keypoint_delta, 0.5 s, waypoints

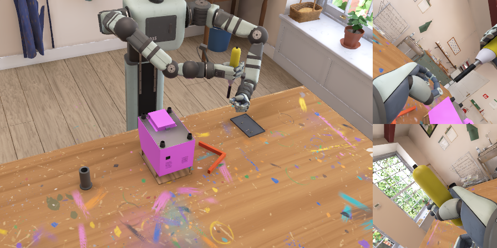R 268 808 1375, 79 -4 61, 61 0 -79, 0, tips 12 46 97, 18 39 104, 4 34 101, -10 35 100. L 252 983 1354, -79 -21 -57, -58 0 81, 0, tips 15 -34 90, 16 -44 91, 6 -37 53, -8 -36 47. Base. Camera 1218, 4 63 78, 100 -7 0

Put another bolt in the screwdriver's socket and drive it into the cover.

R511516492485502516493501511t505518489i498483490m501498499r501498499 L500500501t500496498i501505496m500500500r500500500 B500500500
